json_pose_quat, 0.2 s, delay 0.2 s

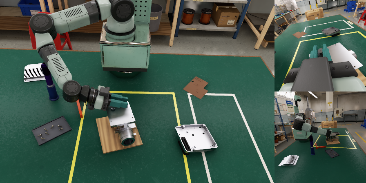R 410 4 141, 0 97 -26, 100 0 1, 19. Camera 1090 14 869, -72 4 -70, 1 100 5
{"arm": {"position": [0.410, 0.004, 0.141], "rotation": [0.428, -0.558, -0.563, -0.434], "gripper": 0.019}}

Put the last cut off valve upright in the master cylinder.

{"arm": {"position": [0.410, 0.004, 0.132], "gripper": 0.010}}
